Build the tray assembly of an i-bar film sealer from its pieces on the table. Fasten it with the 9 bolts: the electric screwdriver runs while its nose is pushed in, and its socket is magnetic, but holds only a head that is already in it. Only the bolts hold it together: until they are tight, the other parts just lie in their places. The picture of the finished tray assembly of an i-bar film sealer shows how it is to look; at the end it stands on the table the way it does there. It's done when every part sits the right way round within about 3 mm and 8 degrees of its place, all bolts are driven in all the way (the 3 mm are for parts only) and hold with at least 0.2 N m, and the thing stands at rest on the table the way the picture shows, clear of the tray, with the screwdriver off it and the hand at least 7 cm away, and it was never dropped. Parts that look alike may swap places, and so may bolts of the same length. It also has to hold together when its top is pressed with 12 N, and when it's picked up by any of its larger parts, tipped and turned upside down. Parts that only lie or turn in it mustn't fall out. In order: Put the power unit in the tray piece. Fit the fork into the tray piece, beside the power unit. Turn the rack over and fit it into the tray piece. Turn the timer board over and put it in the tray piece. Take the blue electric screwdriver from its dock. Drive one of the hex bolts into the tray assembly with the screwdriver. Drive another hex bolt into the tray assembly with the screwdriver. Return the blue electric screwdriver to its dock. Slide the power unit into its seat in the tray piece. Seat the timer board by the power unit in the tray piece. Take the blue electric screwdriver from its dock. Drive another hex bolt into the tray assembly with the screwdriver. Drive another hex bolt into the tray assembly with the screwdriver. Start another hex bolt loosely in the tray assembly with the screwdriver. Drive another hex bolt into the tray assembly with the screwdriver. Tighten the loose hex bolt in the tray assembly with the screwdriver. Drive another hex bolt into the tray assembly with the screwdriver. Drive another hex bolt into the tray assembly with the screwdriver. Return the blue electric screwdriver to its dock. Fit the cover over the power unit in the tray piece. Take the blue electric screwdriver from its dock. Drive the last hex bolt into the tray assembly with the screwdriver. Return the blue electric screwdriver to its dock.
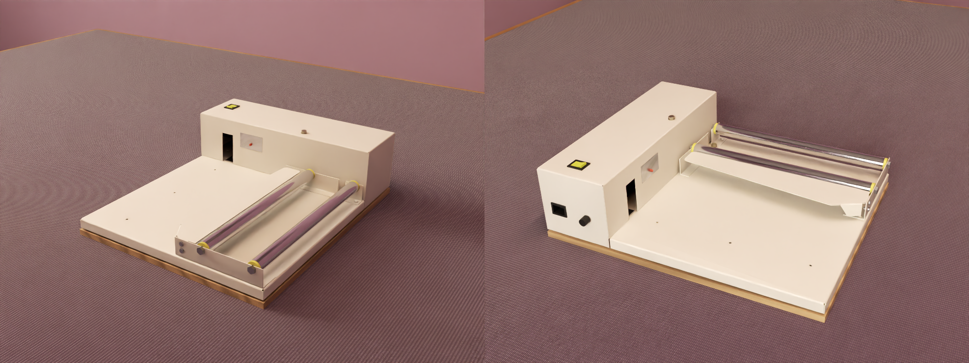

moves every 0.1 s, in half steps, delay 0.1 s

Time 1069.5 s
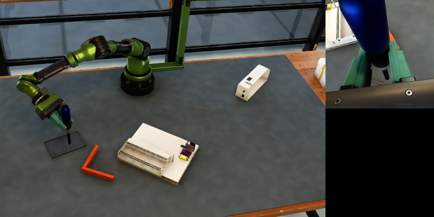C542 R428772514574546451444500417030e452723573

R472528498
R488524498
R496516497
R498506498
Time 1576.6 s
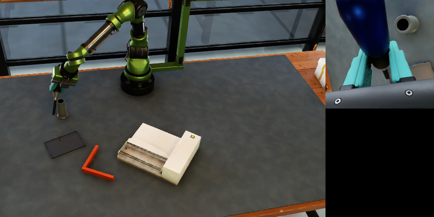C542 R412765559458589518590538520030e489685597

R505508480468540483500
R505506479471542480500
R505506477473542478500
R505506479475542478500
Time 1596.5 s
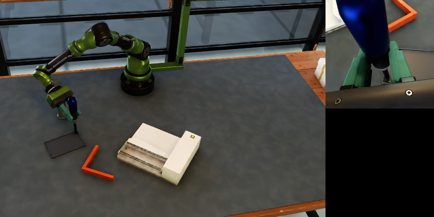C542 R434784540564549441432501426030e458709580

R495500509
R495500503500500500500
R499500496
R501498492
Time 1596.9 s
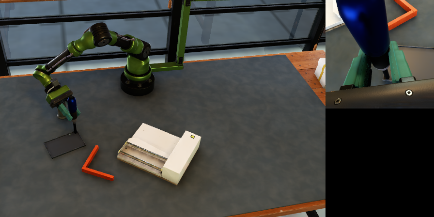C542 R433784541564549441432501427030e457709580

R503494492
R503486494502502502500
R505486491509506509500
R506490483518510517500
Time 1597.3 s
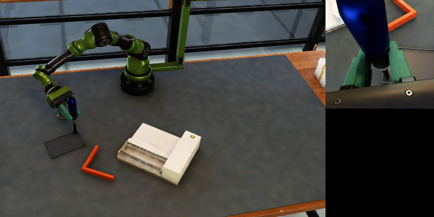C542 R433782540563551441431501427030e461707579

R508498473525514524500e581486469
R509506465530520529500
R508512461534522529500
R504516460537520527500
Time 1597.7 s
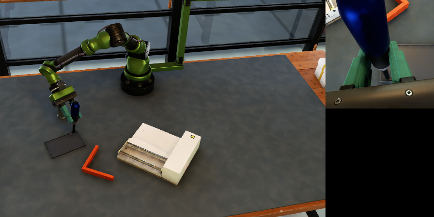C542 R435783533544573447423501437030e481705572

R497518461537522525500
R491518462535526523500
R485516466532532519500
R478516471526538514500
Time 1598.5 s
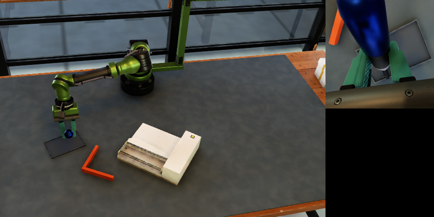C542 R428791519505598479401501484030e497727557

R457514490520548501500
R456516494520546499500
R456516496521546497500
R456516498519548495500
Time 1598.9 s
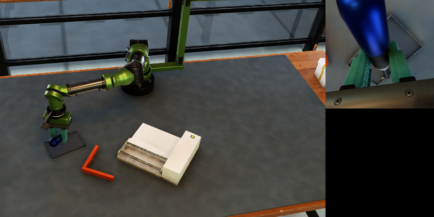C542 R418794517500600494402501520030e486737554

R457516504519546493500
R458516510517544492500
R466512509513538492500
R475508509511528493500
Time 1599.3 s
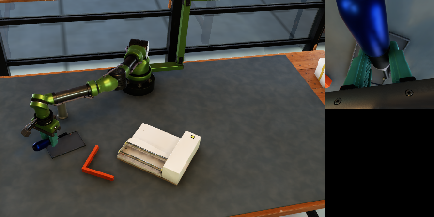C542 R409798518506600508415500552030e468744557

R485504504507516497500
R494500501
hold
hold
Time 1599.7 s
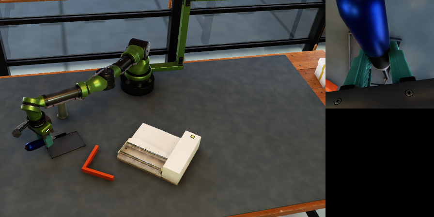C542 R406799519509599512421500561030e463746559

hold
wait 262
R502502500
R508506503
R513510506
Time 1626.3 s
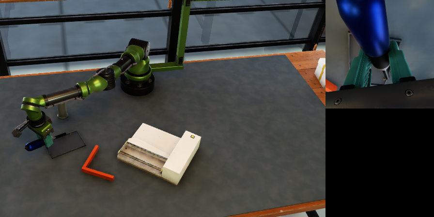C542 R407800519509599511421500561030e465746558

R517510508
R515508508
R509504507
R505502507e513508494
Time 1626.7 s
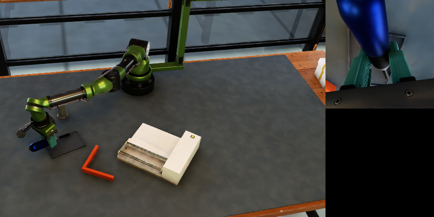C542 R410802521509599512421500561030e470746556

R503502505
R503502505
R503502505
R501502504
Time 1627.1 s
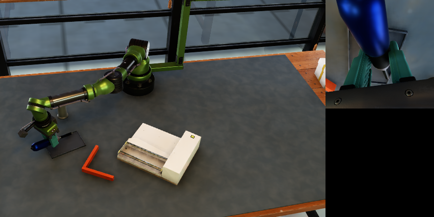C542 R412802522510599512421501561030e472747556

R503504505
R505504505
R505502505
R505500505
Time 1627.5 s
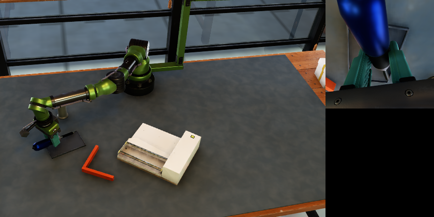C542 R413802523510599512421501561030e475746555

R505500505
R507502505
R507502505
R505502505
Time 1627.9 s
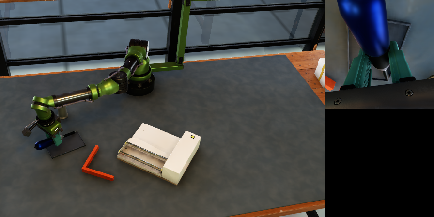C542 R415802524510599512421501561030e477746554

R505502505
R507502507
R507502507
R507502507
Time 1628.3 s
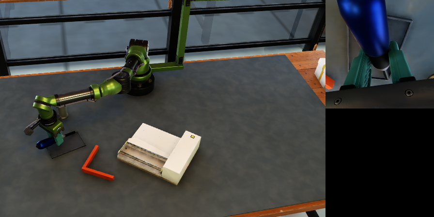C542 R416802524509599511421500561030e480745554

hold
hold
hold
hold
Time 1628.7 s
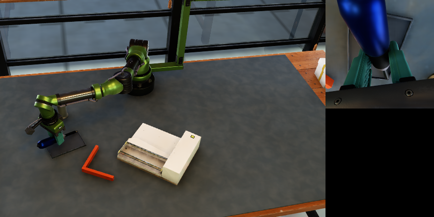C542 R416802525508599511420500560030e481745554

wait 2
R504502503
R500502500
R497500495
R493498493
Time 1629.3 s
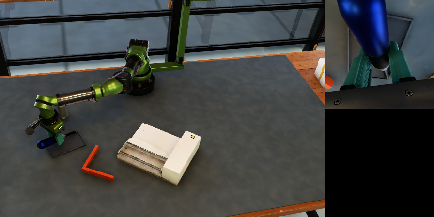C542 R416802524509599511420500560030e479745554

R487496492
R480490487
R474486484
R474488484
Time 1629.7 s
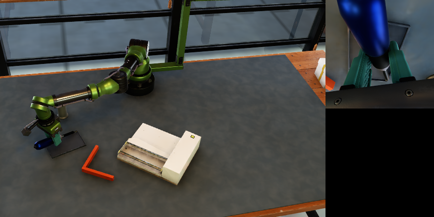C542 R412801522509599512421500561030e473745556

R478490487
R487492492
R494496497
hold
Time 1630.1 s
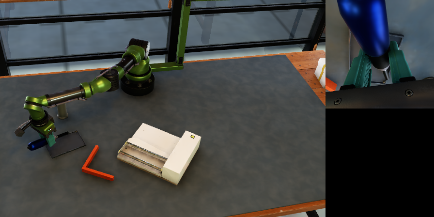C542 R408799520509599512421500561030e467746557

hold
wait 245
R500496500
R501488504494496499500
R505478509486492498500
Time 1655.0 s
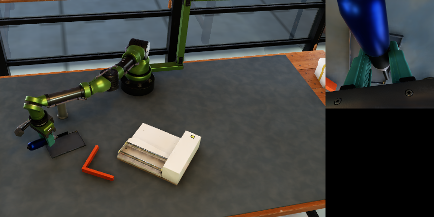C542 R408798520509599510420501560030e468745557

R512466512476486499500
R518456517470482498500
R522446519464478499500
R521442521458474500500
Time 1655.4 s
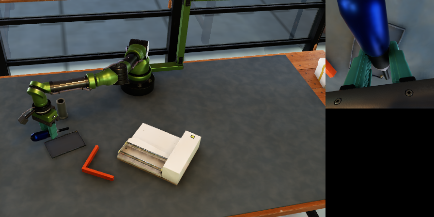C542 R412789524511599488413515547030e479733557

R521446525455472502500e538430519
R523450525455474504500
R525456526454474508500
R527462526456474510500
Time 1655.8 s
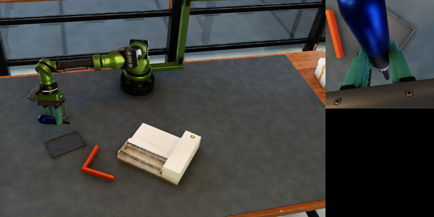C542 R417779529513589457405523521030e486717563

R527468526456476512500
R526472528454478514500
R526478528453480516500
R524484528455480516500
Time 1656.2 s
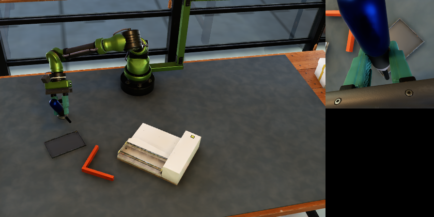C542 R423773536514571431401516497030e487703573

R523494525459482516500e473470535
R519502523466486515500
R514512518474492510500
R508518513483494508500
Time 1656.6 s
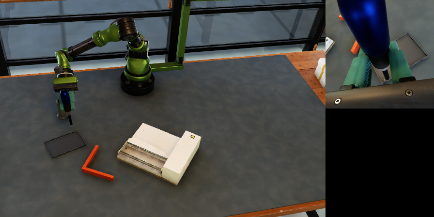C542 R427773540515552416401503484030e481699579

R505520507491496505500
R502518502496498501500
R500510502
hold
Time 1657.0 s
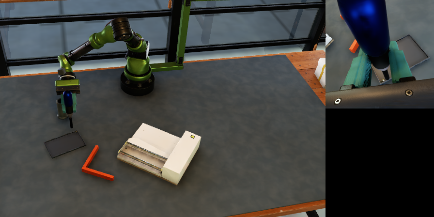C542 R428777541516548414402500482030e477700578

hold
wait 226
R504502501
R508508499
R512514500
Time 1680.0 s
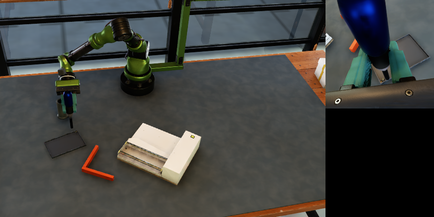C542 R428778542516548414402500482030e478700578

R514520500
R512520498
R506516499
R502510502
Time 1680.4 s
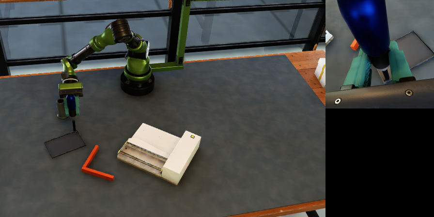C542 R431782541516548414402500482030e477702576

R502504502
R502504500
hold
R500504498500496500500
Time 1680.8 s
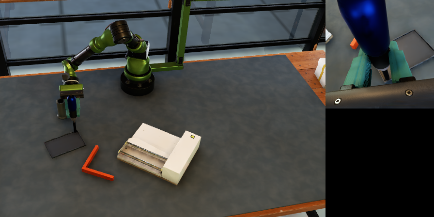C542 R431783541515548413402500483030e477702576

R500504498500490500500
R498502498500484500500
R498502498500476500500
R498502500500476500500
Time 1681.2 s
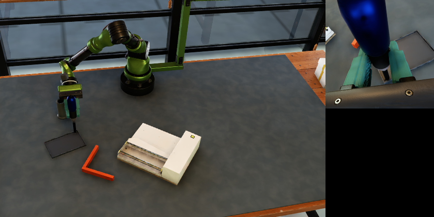C542 R431783541523547415404500474030e472703577

R498502500502482500500
R498500500502490500500
R498494500500496502500
R500488498
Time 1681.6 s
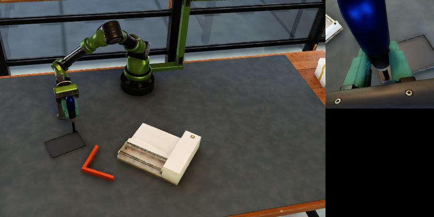C542 R431783541533548419407501463030e469704578

R505486497
R511494495
R513504496
R510510497
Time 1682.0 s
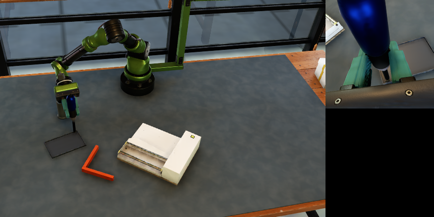C542 R432781540533548419407500463030e471703578

R506514499
R499512504
R495506509
R495500507
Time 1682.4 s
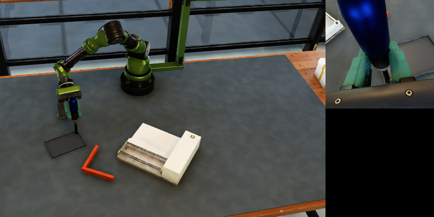C542 R433784540533548418407500463030e470704578

R495500503
R496498497
R501498494
R503492492502500500500
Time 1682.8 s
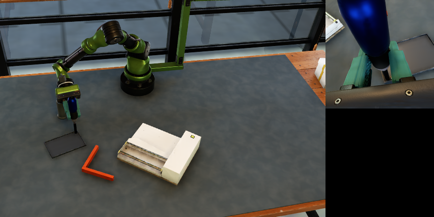C542 R432784541533548418407500463030e470704577

R503486492502500500500
R500486486512504504500
R497492475525508510500e564500477
R495498463535512513500
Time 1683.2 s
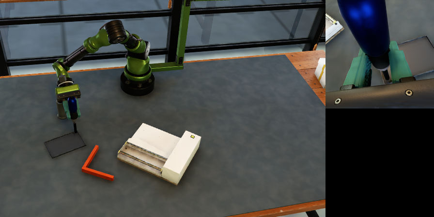C542 R433782538530554422407501464030e478703575

R496508457542514514500
R492512454546516515500
R488516456549516513500
R486518460545520510500
